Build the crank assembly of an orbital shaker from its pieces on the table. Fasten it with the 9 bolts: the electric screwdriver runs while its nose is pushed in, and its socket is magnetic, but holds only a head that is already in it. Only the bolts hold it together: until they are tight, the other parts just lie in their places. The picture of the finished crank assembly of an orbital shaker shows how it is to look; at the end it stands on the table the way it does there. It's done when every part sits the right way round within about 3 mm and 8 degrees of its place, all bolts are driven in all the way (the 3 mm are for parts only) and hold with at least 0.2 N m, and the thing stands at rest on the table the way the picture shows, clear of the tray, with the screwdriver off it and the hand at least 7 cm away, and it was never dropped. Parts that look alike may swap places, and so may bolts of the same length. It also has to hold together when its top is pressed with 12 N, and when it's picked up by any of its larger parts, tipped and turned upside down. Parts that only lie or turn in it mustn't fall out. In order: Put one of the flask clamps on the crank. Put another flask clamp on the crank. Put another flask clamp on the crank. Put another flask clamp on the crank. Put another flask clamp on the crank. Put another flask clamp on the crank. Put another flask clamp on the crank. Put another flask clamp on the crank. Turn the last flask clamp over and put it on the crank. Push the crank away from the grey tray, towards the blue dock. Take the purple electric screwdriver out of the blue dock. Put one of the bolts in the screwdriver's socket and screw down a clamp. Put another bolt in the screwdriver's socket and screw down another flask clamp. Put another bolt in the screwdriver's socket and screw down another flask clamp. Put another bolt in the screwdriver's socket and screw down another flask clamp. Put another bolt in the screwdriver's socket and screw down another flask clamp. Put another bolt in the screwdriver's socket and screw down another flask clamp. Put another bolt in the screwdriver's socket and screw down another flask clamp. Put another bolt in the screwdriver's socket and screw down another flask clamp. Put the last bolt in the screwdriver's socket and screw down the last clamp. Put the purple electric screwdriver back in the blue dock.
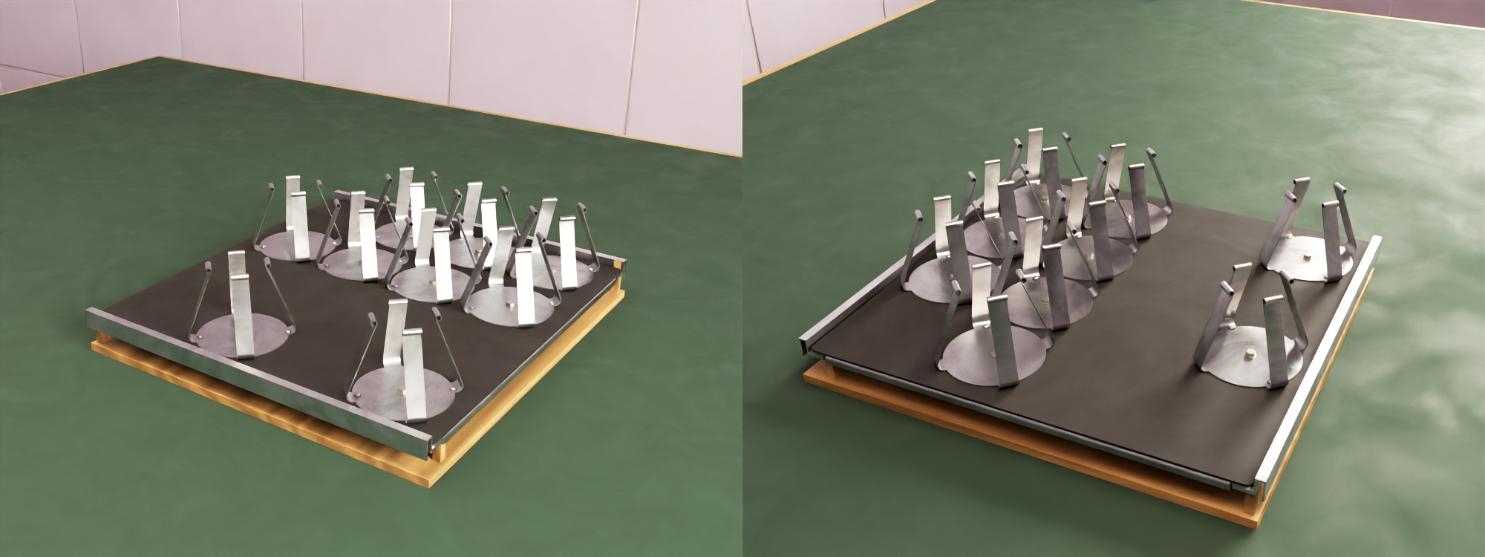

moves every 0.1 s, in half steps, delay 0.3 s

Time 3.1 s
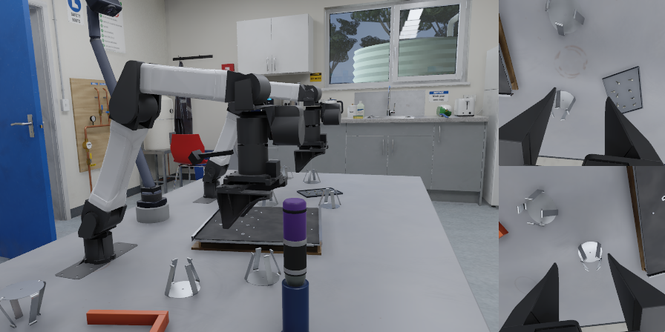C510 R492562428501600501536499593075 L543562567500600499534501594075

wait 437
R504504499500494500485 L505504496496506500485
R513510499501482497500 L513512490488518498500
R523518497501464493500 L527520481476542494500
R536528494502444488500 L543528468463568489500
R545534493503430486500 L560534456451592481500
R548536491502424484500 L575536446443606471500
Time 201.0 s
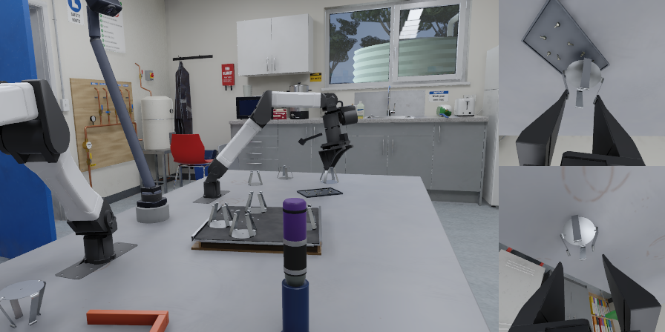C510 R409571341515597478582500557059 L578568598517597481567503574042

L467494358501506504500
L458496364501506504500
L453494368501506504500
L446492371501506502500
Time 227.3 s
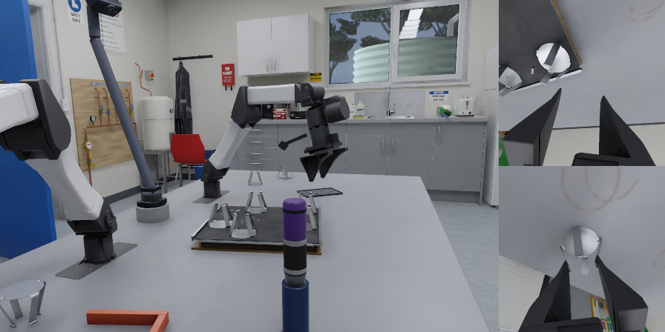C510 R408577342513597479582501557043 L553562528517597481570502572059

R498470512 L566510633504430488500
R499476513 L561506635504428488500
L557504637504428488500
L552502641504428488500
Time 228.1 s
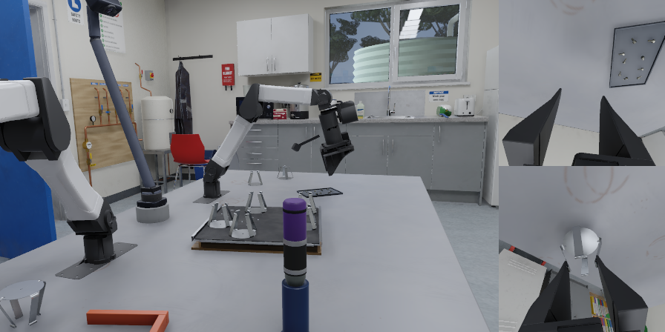C510 R408569342513597478582502557042 L571566571527596502508496600059

L512498653507430486500
L507500652507430486500
L496500652507430486500
L486504652507428486500
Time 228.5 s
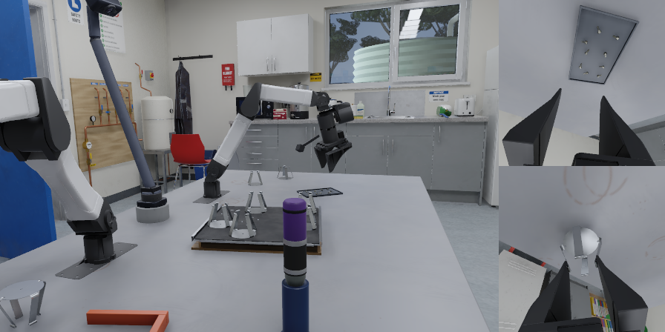C510 R408569342513597479582501557042 L573567594528595514474494596059

L477506652509428486500
L472508649509430486500
L466508647511430485500
L461506645511430485500
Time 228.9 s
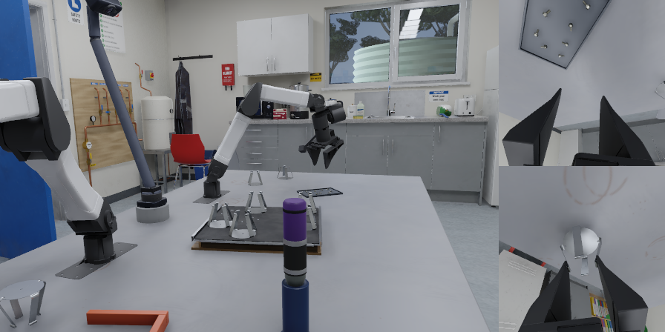C510 R408569342513597479582501557042 L571568617525593526443493582059

L454504639511430485500
L446500634512430487500
L441500627514432486500
L437500618514436488500
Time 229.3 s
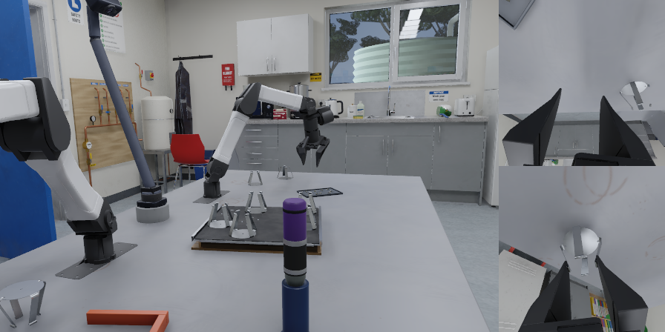C510 R408569342513597479582501557042 L564570639518591536419493558059

L440498602513444488500
L447496588513450488500
L454494574513456488500
L461492565513462488500
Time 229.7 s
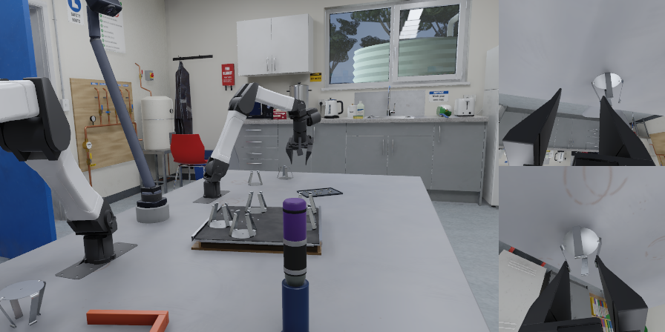C510 R408569342513597479582501557042 L554571658508589545404495528059

L465492557513466490500
L470494549512472491500
L477494539510478494500
L484494530507484495500
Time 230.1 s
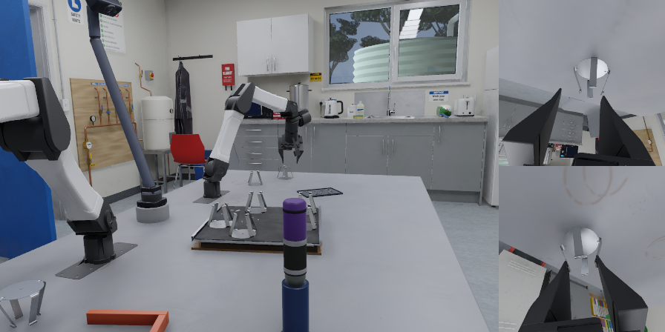C510 R408569342513597479582501557042 L546571669502587550400497507059

L491494521
hold
hold
hold
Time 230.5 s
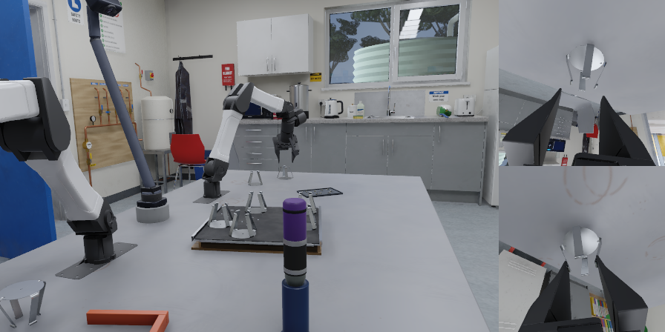C510 R408569342513597479582501557042 L542571674498585552400499497059

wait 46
R499500503
R510498504503500501500
R526494507501496504500
R557494514503490501500
R590492520503482501500
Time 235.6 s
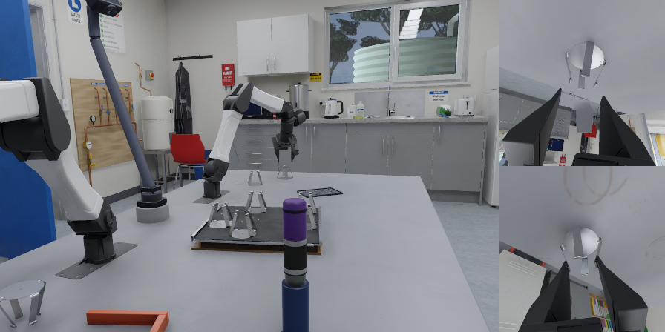C510 R408569342513597479582501557042 L542571675498585553400500496059

R616488525502478499500
R627486527500474500500
R632482533500474500500
R633480541500474500500
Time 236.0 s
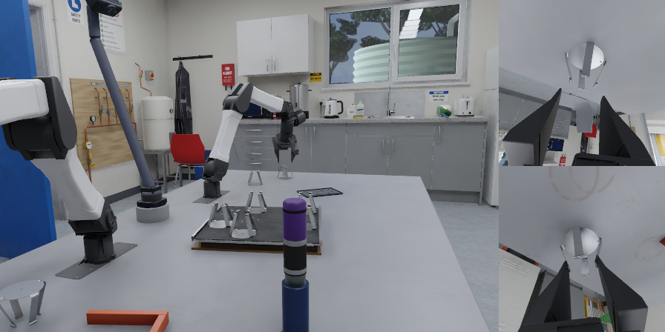C510 R417569343514597481578501562042 L542571675498585553400500496059

R631478553502474499500
R627476563503474501500
R622480572503474501500
R619486577503474501500
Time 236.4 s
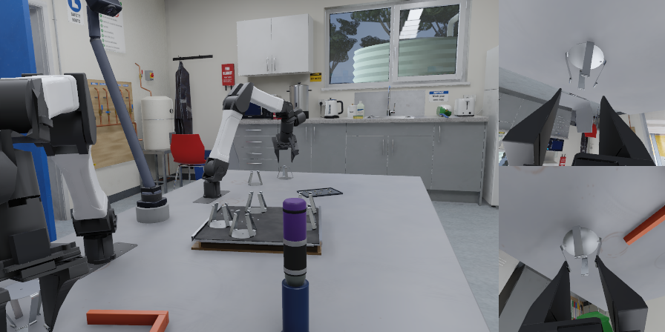C510 R438567348518597483567501574042 L542571675498585553400500496059

R617488582501474502500
R614488586501474502500
R611484589501474502500
R610482592500474500500
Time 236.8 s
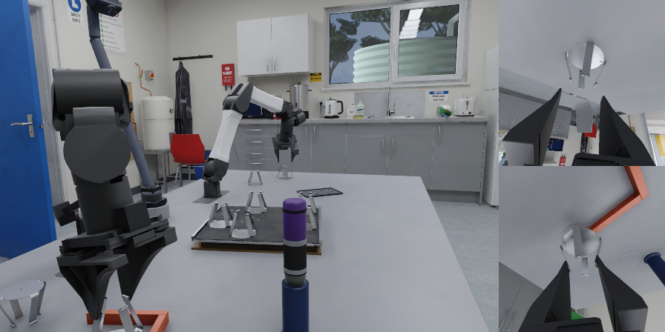C510 R458564358521597487554500584042 L542571675498585553400500496059

R603482601500474500500
R593482609501474502500
R586480617501474502500
R580480619501474502500
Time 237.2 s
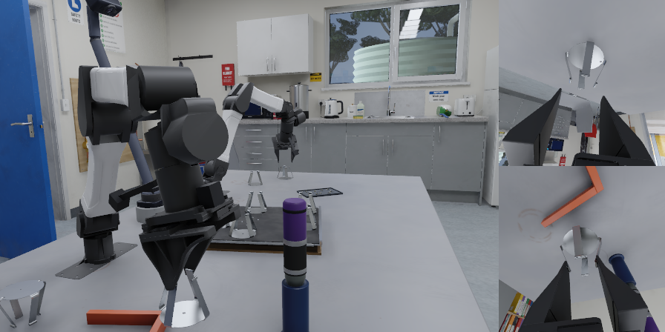C510 R477563372523597491539500592042 L542571675498585553400500496059

R573482622501472502500
R565484625501472502500
R556486628499472503500
R550484631499472503500
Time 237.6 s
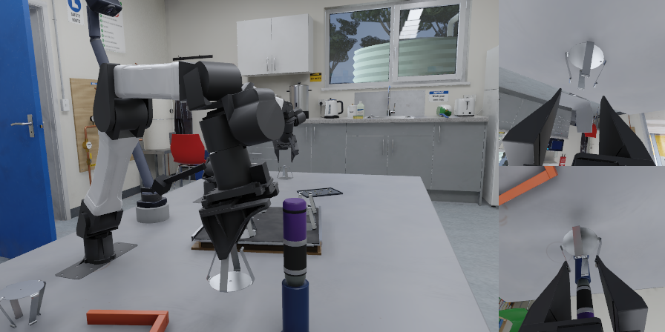C510 R492560390524597495523499597042 L542571675498585553400500496059

R543482634499472503500
R535480635501472502500
R525480639501472502500
R515480640501472502500
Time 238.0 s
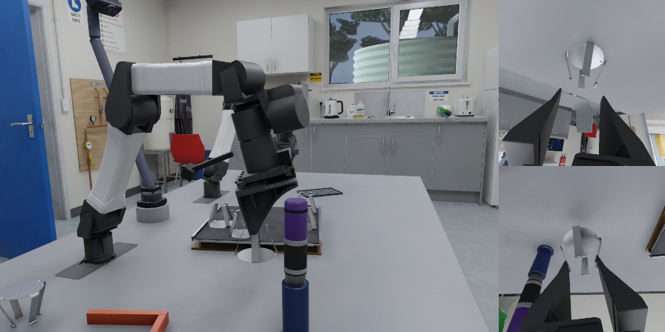C510 R502558410525597500506499600042 L542571675498585553400500496059

R507482641499472503500
R500482640499470503500
R493484639499470503500
R487482639499470503500
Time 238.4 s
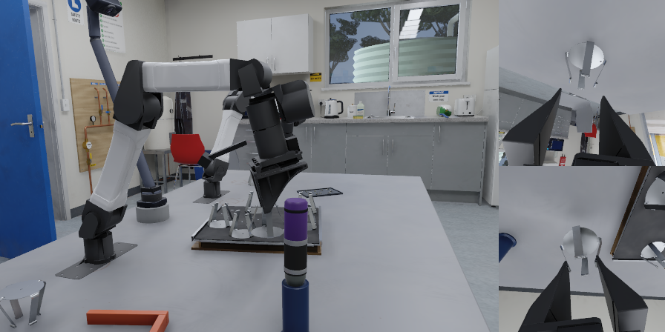C510 R508555431525597504488498599042 L542571675498585553400500496059

R480486639499470503500
R472488639499470503500
R460488637499470503500
R450488634499470503500
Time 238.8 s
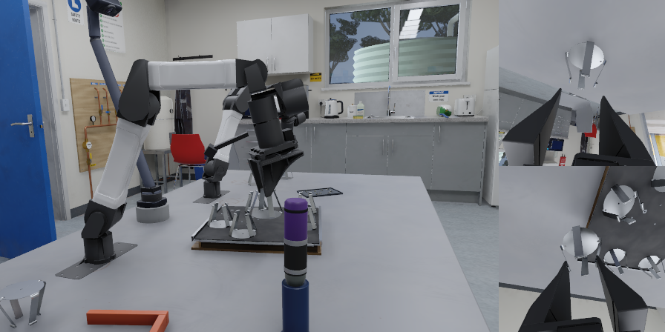C510 R508553454523597509470498595042 L542571675498585553400500496059

R448492622501472502500
R447500605499476503500
R461514574498484501500
R477530546499492496500
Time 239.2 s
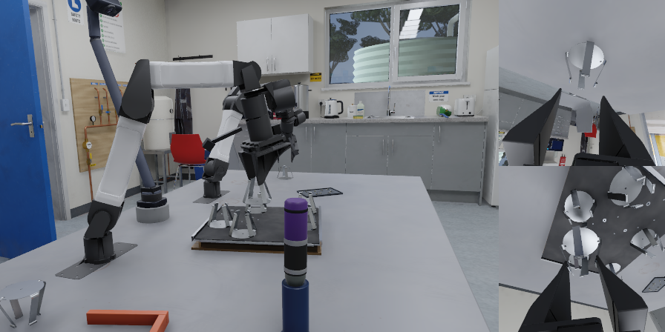C510 R503551476521597514452498588042 L542571675498585553400500496059

R497542520
R510550509
R519552503
R519552503
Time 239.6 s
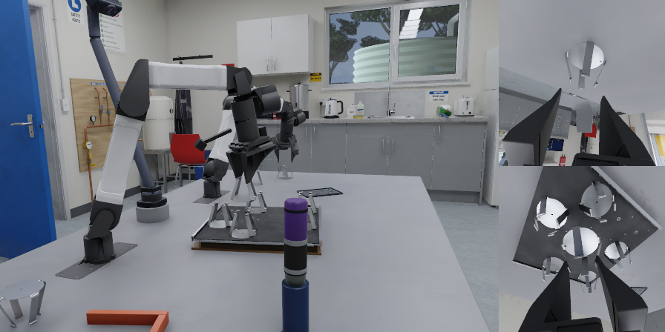C510 R495554488516597515443496582042 L542571675498585553400500496059

R519544503
R519532503
R519520503
hold
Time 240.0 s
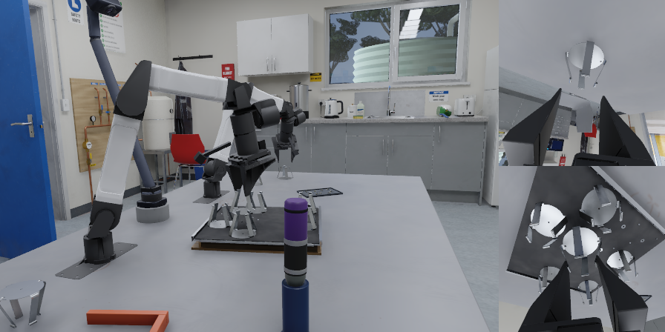C510 R495563488516598515444497582042 L542571675498585553400500496059

R513502501
hold
hold
hold
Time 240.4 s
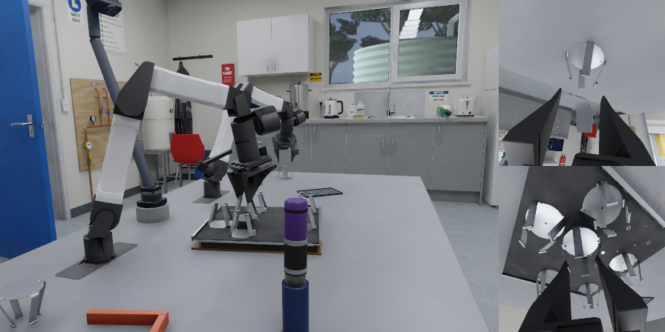C510 R496566489518597515444498582042 L542571675498585553400500496059

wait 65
R505502496
R506508493
R507512491
R507514491
R509516494
